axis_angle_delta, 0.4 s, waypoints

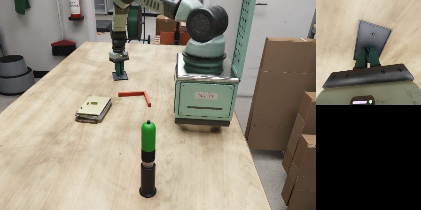R 405 -428 15, 0 0 -100, 73 68 0, 13. Camera 110 936 563, 5 -88 -47, -100 -7 3

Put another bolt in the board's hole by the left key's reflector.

position: -0.6 0.8 0.3; rotation: -0.03 -0.02 1.00 0.5
